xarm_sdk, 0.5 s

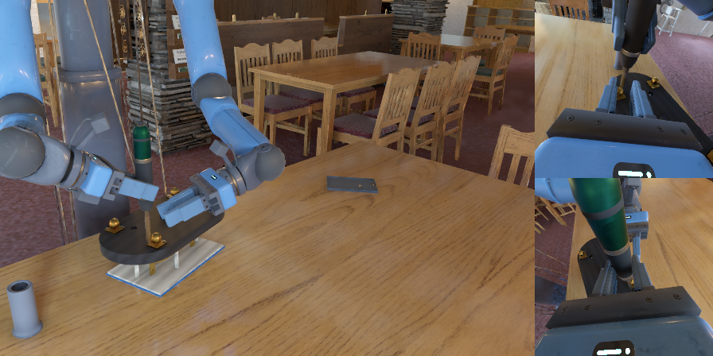R 526 -107 218, -5 88 -48, 100 5 -1, 30. L 529 -66 157, -10 -94 -31, -100 10 1, 26. Base. Camera 1291 -403 573, -74 55 -38, 58 81 3
right.set_servo_cartesian([526.0, -107.5, 217.9, -179.3, -61.4, 92.3])
right.set_gripper_position(268)
left.set_servo_cartesian([529.4, -66.4, 157.1, 177.8, -71.7, -93.4])
left.set_gripper_position(234)
base.move(0.0, 0.0, 0.0)

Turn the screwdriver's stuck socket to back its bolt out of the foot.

right.set_servo_cartesian([524.0, -107.3, 215.8, -180.1, -60.2, 93.1])
right.set_gripper_position(0)
left.set_servo_cartesian([528.9, -66.3, 157.4, 178.1, -71.7, -93.7])
base.move(0.1, -0.1, 0.0)
